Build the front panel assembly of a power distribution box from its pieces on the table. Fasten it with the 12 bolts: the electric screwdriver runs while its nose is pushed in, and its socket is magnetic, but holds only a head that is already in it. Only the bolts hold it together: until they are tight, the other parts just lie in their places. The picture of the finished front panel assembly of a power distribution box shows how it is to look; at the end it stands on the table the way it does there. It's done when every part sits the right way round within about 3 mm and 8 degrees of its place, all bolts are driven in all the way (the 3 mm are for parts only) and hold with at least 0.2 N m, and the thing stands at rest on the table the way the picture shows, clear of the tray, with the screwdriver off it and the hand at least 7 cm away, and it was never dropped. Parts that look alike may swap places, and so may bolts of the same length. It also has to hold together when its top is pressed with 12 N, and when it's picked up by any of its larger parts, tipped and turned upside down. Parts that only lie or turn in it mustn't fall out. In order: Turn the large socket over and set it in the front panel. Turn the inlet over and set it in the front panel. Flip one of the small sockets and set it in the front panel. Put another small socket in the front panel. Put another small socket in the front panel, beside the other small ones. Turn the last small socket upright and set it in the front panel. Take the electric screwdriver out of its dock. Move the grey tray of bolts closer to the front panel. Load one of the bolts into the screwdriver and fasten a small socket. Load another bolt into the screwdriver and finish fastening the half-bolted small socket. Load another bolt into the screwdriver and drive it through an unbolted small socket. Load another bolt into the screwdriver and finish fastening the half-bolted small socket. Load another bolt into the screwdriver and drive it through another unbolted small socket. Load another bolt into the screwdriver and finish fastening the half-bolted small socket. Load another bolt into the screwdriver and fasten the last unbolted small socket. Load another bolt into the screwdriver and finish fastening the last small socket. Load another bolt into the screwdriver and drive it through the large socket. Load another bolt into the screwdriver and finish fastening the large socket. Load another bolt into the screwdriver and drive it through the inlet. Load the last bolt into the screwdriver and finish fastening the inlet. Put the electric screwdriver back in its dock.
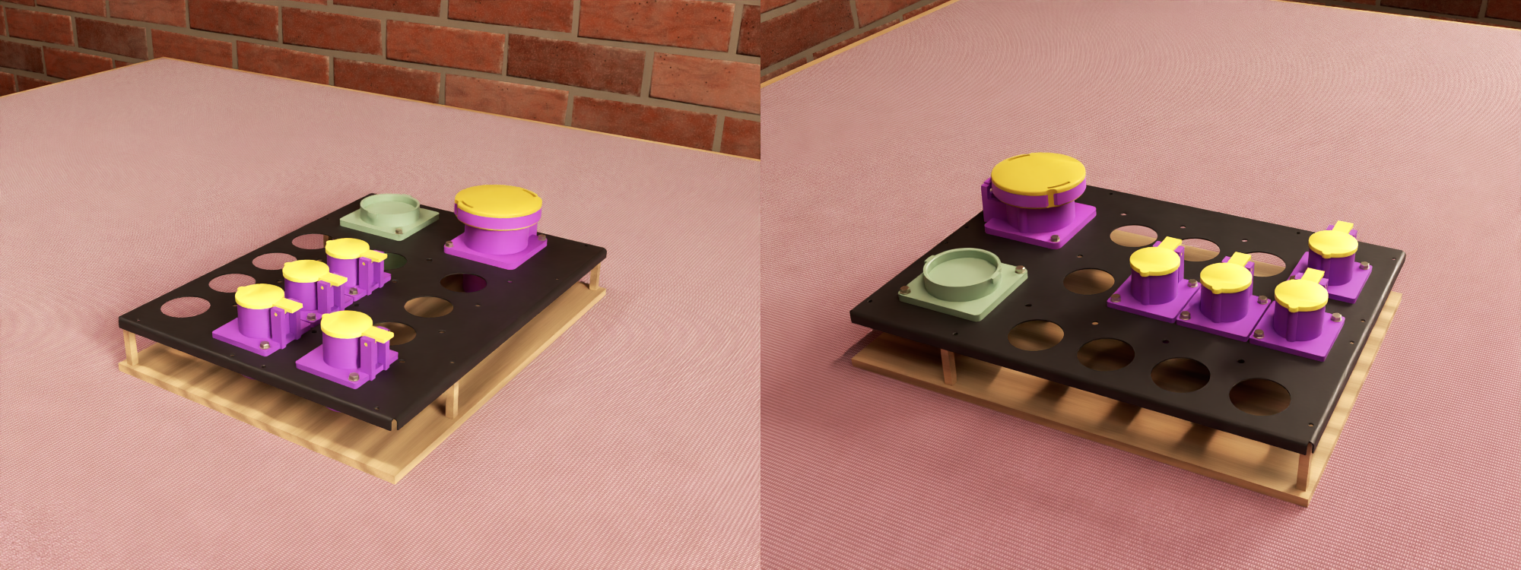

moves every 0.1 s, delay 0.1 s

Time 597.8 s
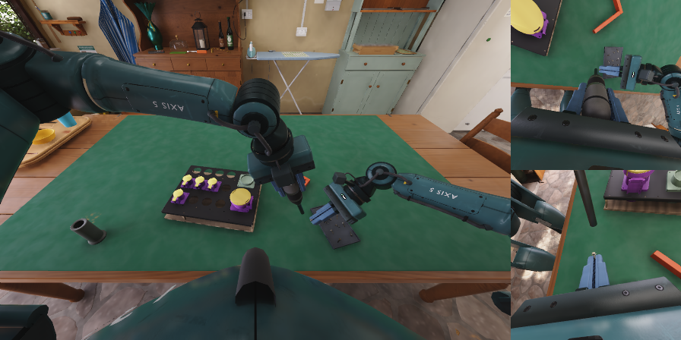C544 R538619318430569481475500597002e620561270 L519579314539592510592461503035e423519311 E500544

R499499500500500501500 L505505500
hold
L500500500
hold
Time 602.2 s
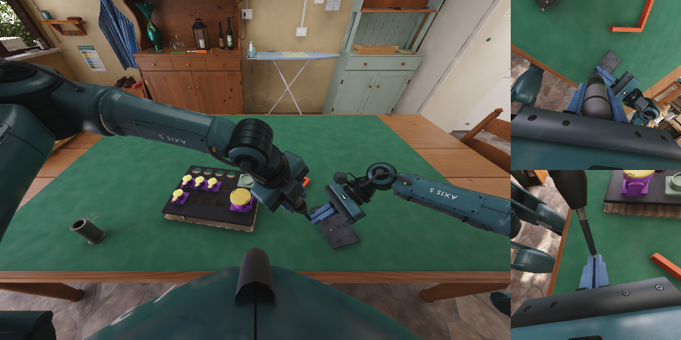C544 R538619318430569482475500597002e620561269 L521587312549587513563455564035e421526312 E500544

L500500500492483498500
L500501500492483497500e501500500
L500500501491483497500
L501499501491484498500
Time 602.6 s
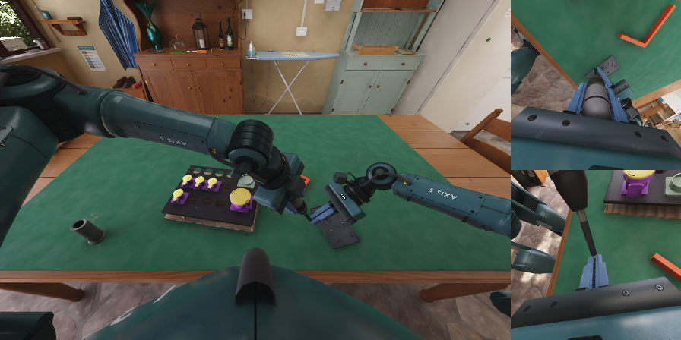C544 R538618318430569482475500597002e620561269 L521587312549586513543463582035e420527312 E500544

L501499501493486498500
L500499500497492499500
L500499500
L500499500500500500500
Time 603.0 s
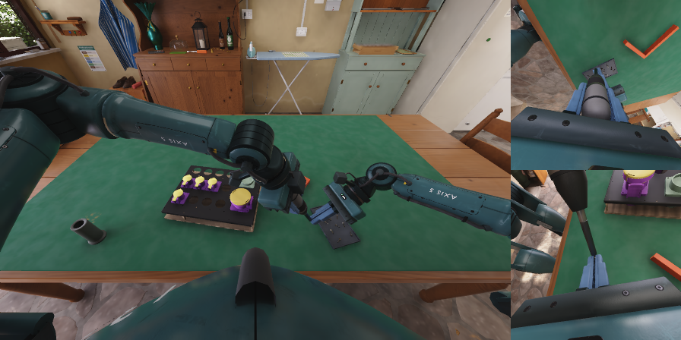C544 R538618318430569482475500597001e620561269 L522587312548587513532469590035e421528312 E500544

hold
hold
hold
hold
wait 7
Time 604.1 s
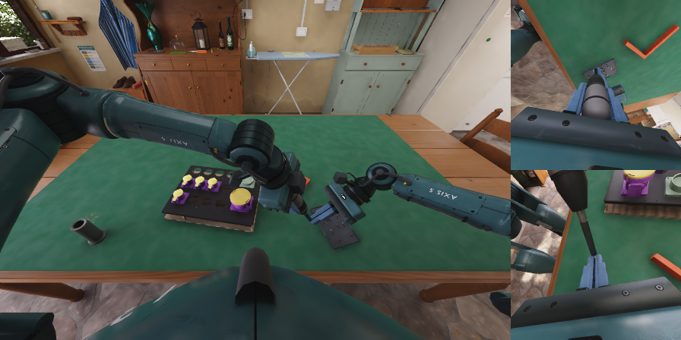C544 R538618318430569481475500597001e620561269 L522587313548587513532469589035e421528312 E500544

hold
hold
hold
hold
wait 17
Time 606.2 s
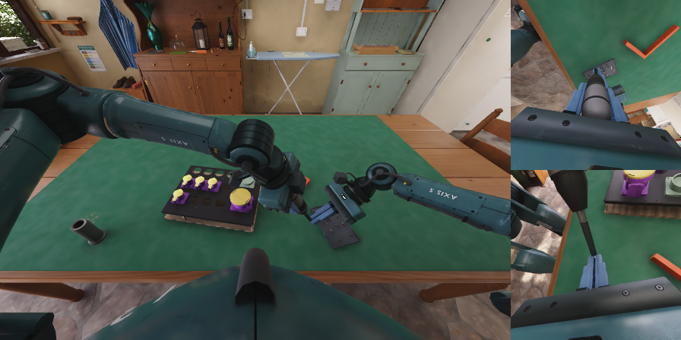C544 R538618318430569481475500597001e620561269 L522587313548587513532469589035e421528312 E500544

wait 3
R499500500500500500515
R499500500500500500508
R500500500
hold
